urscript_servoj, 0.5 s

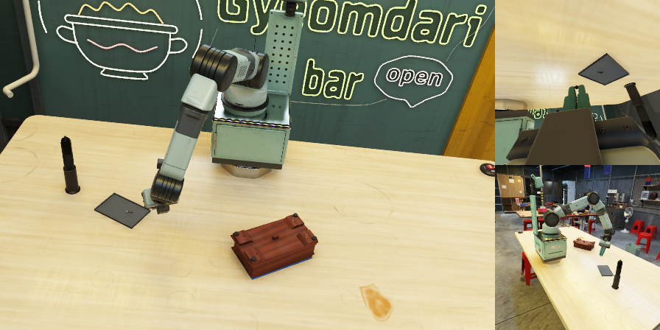R joints 14 59 -9 93 -21 56 -29, 365 -264 849, -54 -25 -80, 41 -91 0, 6. Camera 1511 -35 1917, -79 2 -61, -4 99 9
servoj([0.2463, 1.0345, -0.1568, 1.6274, -0.3608, 0.9840, -0.5017])
rq_move(238)

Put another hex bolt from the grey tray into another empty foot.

servoj([0.2151, 0.8608, -0.0531, 1.7860, -0.0131, 0.7532, -0.1572])
rq_move(255)
